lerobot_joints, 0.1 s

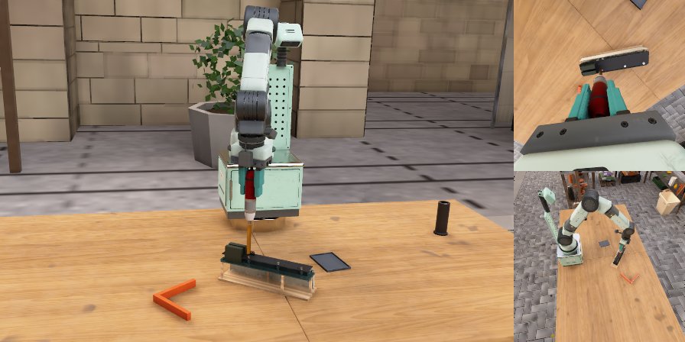R joints 6 31 -8 102 6 53 19, 455 -119 264, -8 4 -100, 59 81 -2, 30. Camera 1820 -398 693, -94 20 -26, 20 98 3
{"j1.pos": 5.9, "j2.pos": 30.7, "j3.pos": -7.7, "j4.pos": 101.7, "j5.pos": 6.3, "j6.pos": 53.0, "j7.pos": 19.1, "grip.pos": 32}

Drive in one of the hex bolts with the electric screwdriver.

{"j1.pos": 5.9, "j2.pos": 30.6, "j3.pos": -7.7, "j4.pos": 101.7, "j5.pos": 6.3, "j6.pos": 53.1, "j7.pos": 19.1, "grip.pos": 0}
